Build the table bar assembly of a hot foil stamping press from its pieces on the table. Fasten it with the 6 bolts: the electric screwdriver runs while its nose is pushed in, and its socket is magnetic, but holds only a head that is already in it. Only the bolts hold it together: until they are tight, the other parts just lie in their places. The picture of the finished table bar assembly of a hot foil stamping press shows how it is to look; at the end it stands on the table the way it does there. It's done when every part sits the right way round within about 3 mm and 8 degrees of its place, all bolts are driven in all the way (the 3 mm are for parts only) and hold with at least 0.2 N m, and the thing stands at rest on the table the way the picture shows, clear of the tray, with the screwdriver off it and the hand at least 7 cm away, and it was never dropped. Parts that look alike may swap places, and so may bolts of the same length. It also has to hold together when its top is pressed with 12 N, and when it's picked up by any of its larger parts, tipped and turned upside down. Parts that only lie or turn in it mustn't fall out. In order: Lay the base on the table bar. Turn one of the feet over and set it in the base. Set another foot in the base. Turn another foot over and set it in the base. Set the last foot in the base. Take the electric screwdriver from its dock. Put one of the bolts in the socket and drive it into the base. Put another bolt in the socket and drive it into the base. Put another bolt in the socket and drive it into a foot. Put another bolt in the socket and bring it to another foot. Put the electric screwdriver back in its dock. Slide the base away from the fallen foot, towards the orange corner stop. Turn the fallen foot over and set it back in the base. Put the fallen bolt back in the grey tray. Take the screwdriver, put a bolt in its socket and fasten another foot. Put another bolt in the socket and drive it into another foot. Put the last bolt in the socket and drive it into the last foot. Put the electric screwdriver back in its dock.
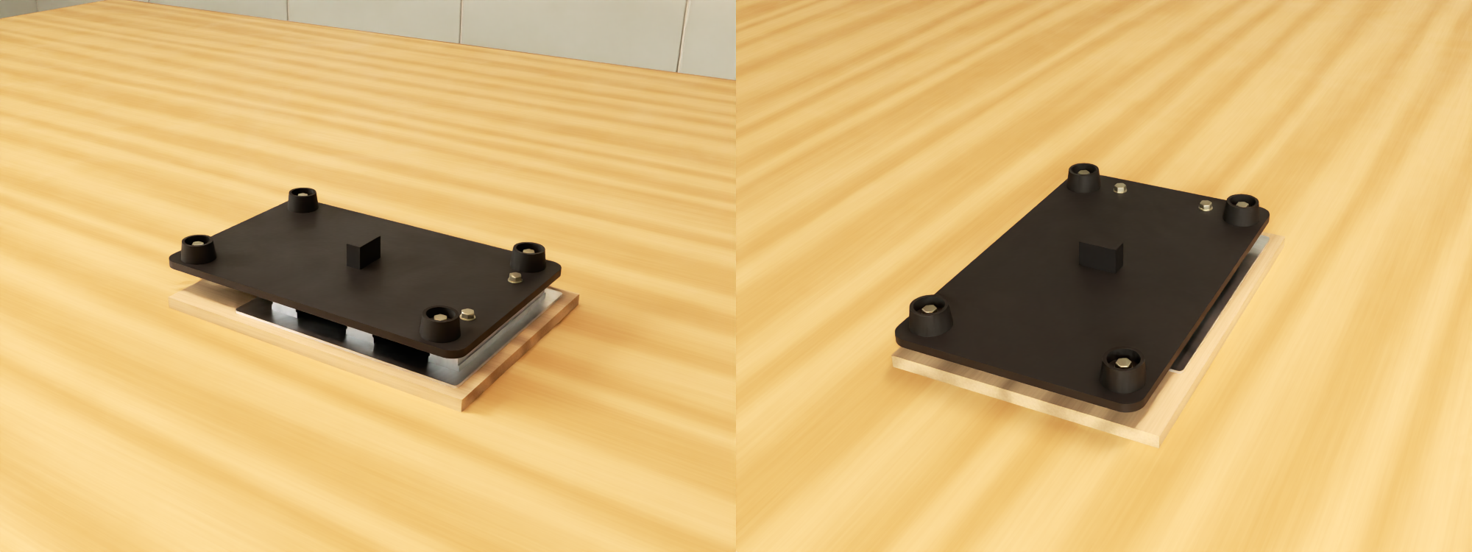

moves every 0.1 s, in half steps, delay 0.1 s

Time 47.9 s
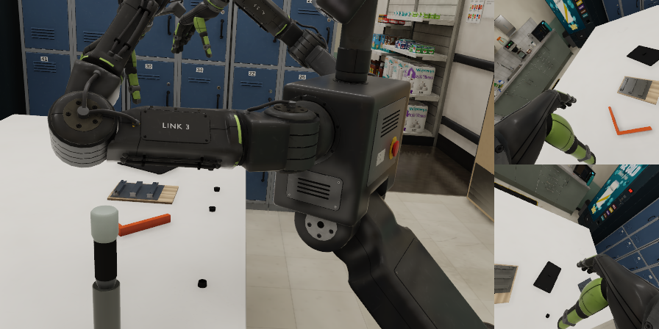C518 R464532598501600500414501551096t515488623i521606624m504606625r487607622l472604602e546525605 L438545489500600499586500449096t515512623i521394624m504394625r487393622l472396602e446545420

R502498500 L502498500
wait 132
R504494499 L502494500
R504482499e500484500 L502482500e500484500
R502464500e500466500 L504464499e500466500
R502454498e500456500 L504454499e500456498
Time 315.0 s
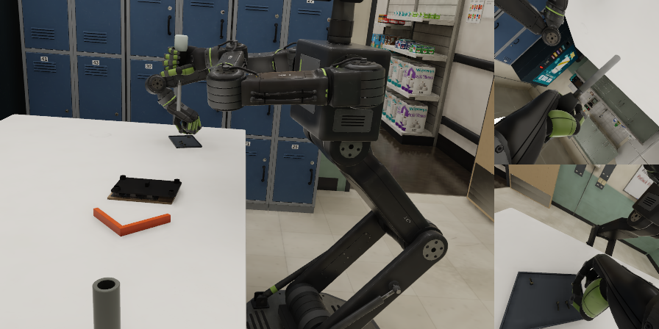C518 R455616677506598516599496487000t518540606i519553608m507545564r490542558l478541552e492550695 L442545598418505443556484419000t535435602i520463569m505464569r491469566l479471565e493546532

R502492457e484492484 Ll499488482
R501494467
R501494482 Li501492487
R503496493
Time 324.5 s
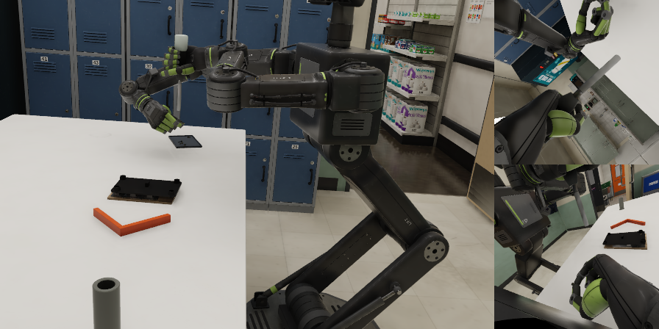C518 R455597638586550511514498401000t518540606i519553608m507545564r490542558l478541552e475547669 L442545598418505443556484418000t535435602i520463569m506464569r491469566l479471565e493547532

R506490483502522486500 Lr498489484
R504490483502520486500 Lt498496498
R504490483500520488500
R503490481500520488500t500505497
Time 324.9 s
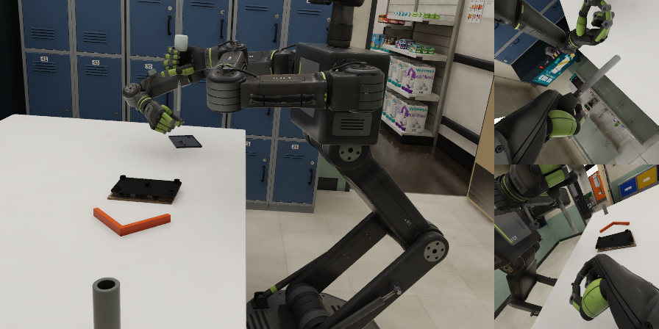C518 R455595634591540497498499400000t518540606i519553608m507545564r490542558l478541552e478551674 L442545598418505443556484418000t535435602i520463569m505464569r491469566l479471565e493547532

R504490483500518488500 Ll499488482
R502492484498518488500 Lr499489484
R504492483498518488500 Lt498495497
R506492485498518488500 Lm500493488
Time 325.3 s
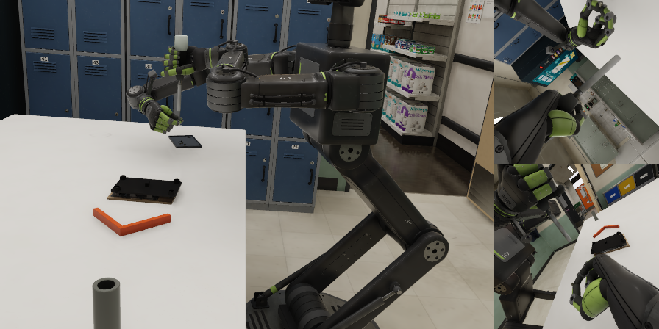C518 R455593631593533485485499401000t518540606i519553608m507545564r490542558l478541552e480554677 L442545598418505443556484418000t535435602i520463569m505464569r491469566l479471565e493547532

R504492485498518488500
R504494485496518488500 Ll498489482
R504494485496518488500
R502492486496518488500
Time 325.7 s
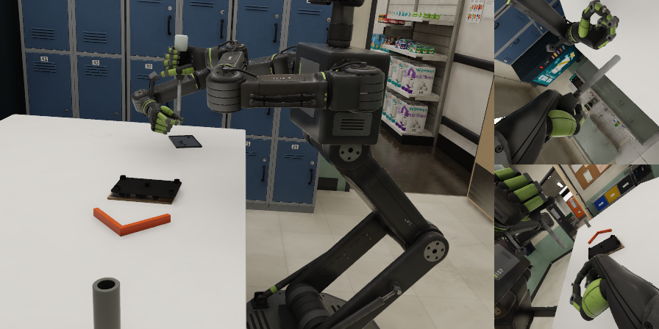C518 R455592627593524472472499404000t518540606i519553608m507545564r490542558l478541552e484558683 L442545598418505443556484418000t535435602i520463569m505464569r491469566l479471565e493547532

R504492485497518490500
R506494485497518490500
R506494485496518488500
R504494485494518489500
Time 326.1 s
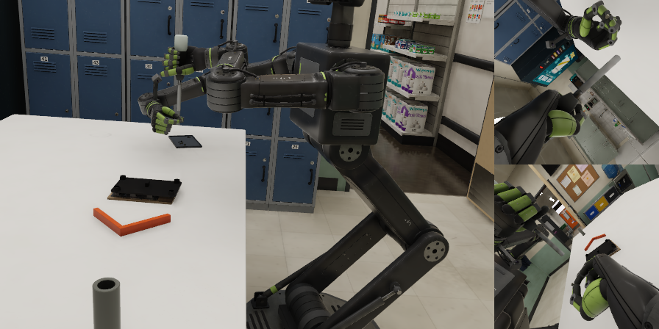C518 R455591624590515460459499409000t518540606i519553608m507545564r490542558l478541552e488562688 L442545598418505443556484418000t535435602i520463569m505464569r491469566l479471565e493547532

R504494483494518489500 Lm501493488
R504494483495518491500
R504492483495516491500 Lt499495496r499489483l499488482
R504492483495516491500
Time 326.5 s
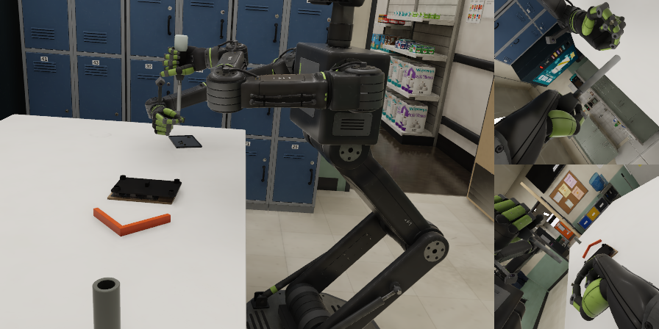C518 R456589620585506447447499415000t518540606i519553608m507545564r490542558l478541552e494567692 L442545598418505443556484418000t535435602i520463569m506464569r491469566l479471565e493547532

R504494483495518491500
R504494483493518491500 Lm500493488
R504494485493516491500
R504494487493516491500
